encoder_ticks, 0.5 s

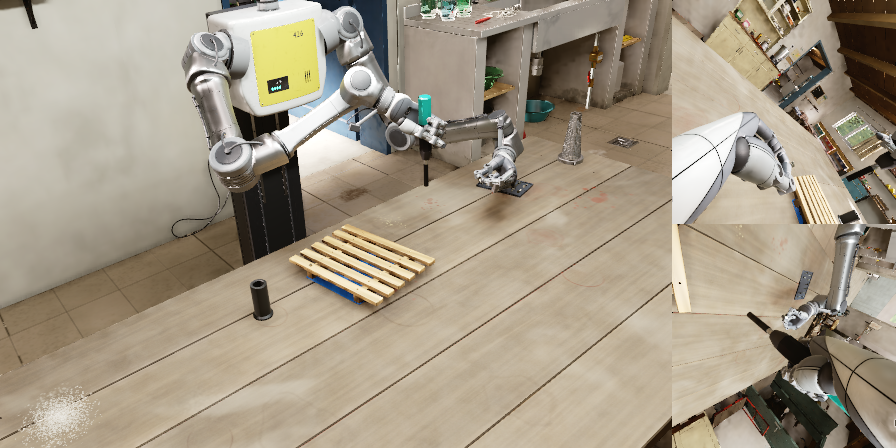R joints 55 30 -50 115 30 -64 -62, 704 32 334, 95 7 -29, -21 86 -46, 0, tips 25 80 121, 25 85 105, 6 49 81, -12 47 78. L joints 22 15 19 83 85 -78 23, 666 229 151, -12 -99 -9, -99 11 11, 0, tips 19 -46 122, 20 -57 124, 7 -49 68, -11 -46 61. Torso joints 751. Base. Camera 1603 -912 876, -71 50 -50, 61 79 -7
2674,2388,1475,3351,2391,1315,1346,0,25,80,121,25,85,105,6,49,81,-12,47,78,2302,2221,2269,2994,3018,1155,2308,0,19,-46,122,20,-57,124,7,-49,68,-11,-46,61,751,0,0,2048

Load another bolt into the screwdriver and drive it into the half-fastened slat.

2761,2282,1454,3216,2379,1311,1367,0,28,96,109,25,78,103,6,49,76,-12,47,73,2357,2183,2262,2848,3190,1184,2241,1,21,-53,119,22,-48,118,7,-49,68,-11,-46,60,750,0,0,2048
